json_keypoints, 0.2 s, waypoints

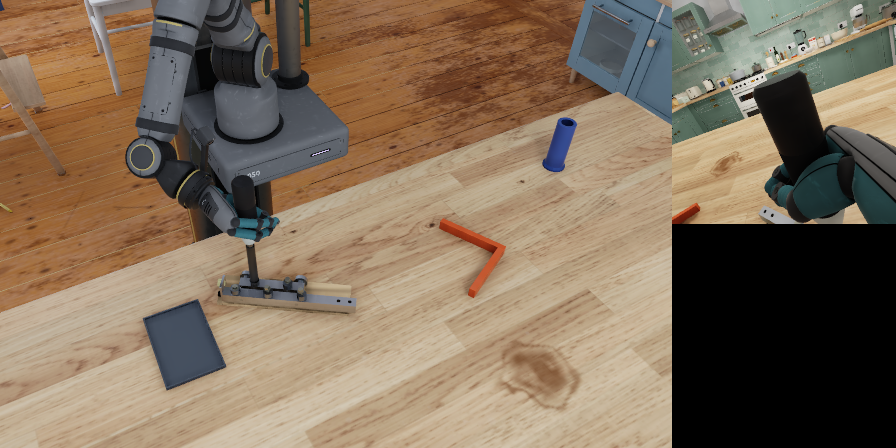R 462 -124 168, 29 87 -41, 94 -34 -4, 0, tips 12 39 101, 18 39 103, 4 37 102. Base. Camera 1116 -384 846, -62 36 -70, 49 87 1
{"arm": {"points": [426.6, -228.3, 216.9, 452.3, -121.0, 168.5, 471.1, -127.7, 167.7], "thumb": [12.2, 38.7, 101.2], "index": [17.7, 38.8, 103.3], "middle": [4.0, 36.7, 101.9]}, "base": [0.0, 0.0, 0.000]}

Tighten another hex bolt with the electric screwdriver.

{"arm": {"points": [426.8, -228.2, 212.4, 452.6, -120.6, 164.8, 471.4, -127.4, 164.0], "thumb": [21.2, 60.7, 89.2], "index": [14.7, 11.0, 82.2], "middle": [4.2, 30.9, 98.1]}}
